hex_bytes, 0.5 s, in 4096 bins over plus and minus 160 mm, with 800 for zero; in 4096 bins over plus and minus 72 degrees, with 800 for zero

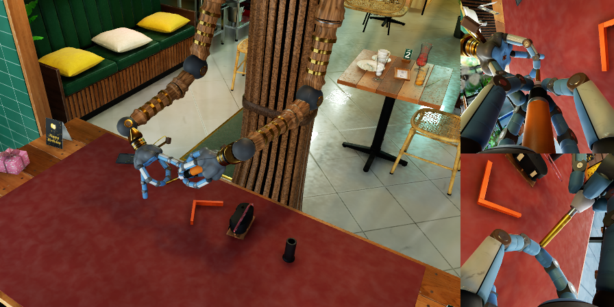R -220 1095 1296, 58 62 -52, -52 -21 -83, 0, tips 0 -7 163, 137 0 165, 0 8 163, -140 0 163. L -131 1017 1267, -75 62 24, 64 59 50, 25, tips 0 24 178, 22 0 178, 0 -21 178, -23 0 178. Base. Camera 1267, 2 58 81, 100 -4 0

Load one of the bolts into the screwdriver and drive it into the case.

7C78057F9800800800FFC8008008008008008007F18017FE800800800800800800800800800F35800800800800800800800800800800800800800800800
